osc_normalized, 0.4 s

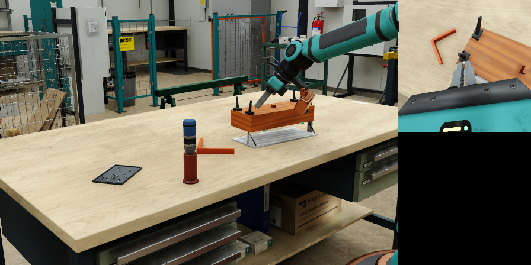R 654 123 155, 50 36 -79, 59 -81 0, 6. Camera -587 1229 505, 80 -54 -26, -57 -82 -2

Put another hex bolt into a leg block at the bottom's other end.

[0.013, 0.009, -0.004, -0.021, 0.002, -0.001, 1.00]
